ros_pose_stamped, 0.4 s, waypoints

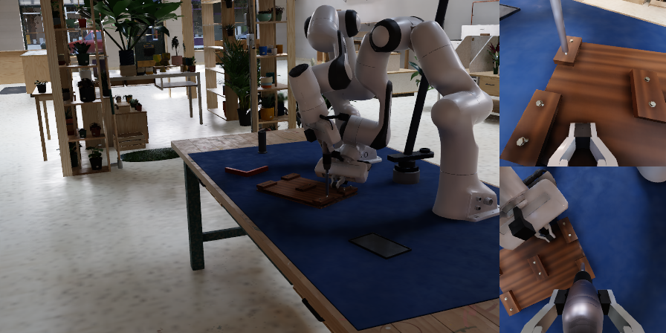R 400 116 204, -36 0 -93, -1 100 0, 34. L 314 14 30, 65 49 -58, 60 -80 0, 0. Camera 1181 1678 610, -30 -92 -26, -95 32 -3
right_pose: {position: {x: 0.4000, y: 0.1163, z: 0.2045}, orientation: {x: 0.004, y: -0.983, z: 0.001, w: 0.184}}
right_gripper: {position: 0.0340}
left_pose: {position: {x: 0.3138, y: 0.0137, z: 0.0300}, orientation: {x: -0.843, y: -0.284, z: -0.434, w: 0.144}}
left_gripper: {position: 0.0000}

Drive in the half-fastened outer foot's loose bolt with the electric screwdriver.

right_pose: {position: {x: 0.4000, y: 0.1165, z: 0.2010}, orientation: {x: 0.004, y: -0.983, z: 0.000, w: 0.184}}
right_gripper: {position: 0.0000}
left_pose: {position: {x: 0.3135, y: 0.0151, z: 0.0260}, orientation: {x: -0.844, y: -0.283, z: -0.433, w: 0.145}}
left_gripper: {position: 0.0002}
